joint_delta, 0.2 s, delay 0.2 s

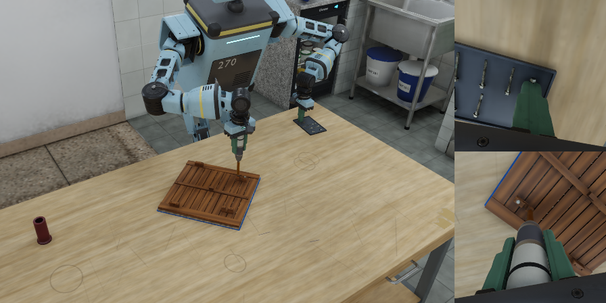R joints 89 47 -72 104 -104 95 53, 483 -246 167, 0 0 -100, 2 -100 0, 31. L joints 77 70 -104 136 -132 69 -19, 253 292 15, 0 0 -100, -100 6 0, 0. Torso joints 457. Base. Camera 1628 -1096 1143, -67 47 -57, 56 83 3

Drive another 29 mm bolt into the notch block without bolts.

R494503498502493491499470 L500499500499500500500500 B500500500
